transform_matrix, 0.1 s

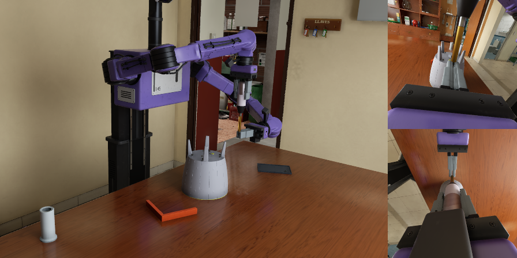R 499 31 356, 0 -1 -100, 100 2 0, 35. L 500 40 195, -18 -98 0, -98 18 0, 2. Base. Camera 1288 -1297 619, -59 77 -26, 79 62 4
right matrix: -0.023 1.000 0.001 0.499 1.000 0.023 -0.006 0.031 -0.006 0.001 -1.000 0.356; gripper: 0.035
left matrix: 0.000 -0.984 -0.180 0.500 0.000 0.180 -0.984 0.040 1.000 0.000 0.000 0.195; gripper: 0.002
base: 0.000 0.000 0.000

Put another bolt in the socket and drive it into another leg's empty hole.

right matrix: -0.023 1.000 0.002 0.499 1.000 0.023 -0.005 0.031 -0.005 0.002 -1.000 0.359; gripper: 0.025
left matrix: -0.001 -0.984 -0.181 0.500 0.005 0.181 -0.984 0.040 1.000 -0.002 0.004 0.196; gripper: 0.005
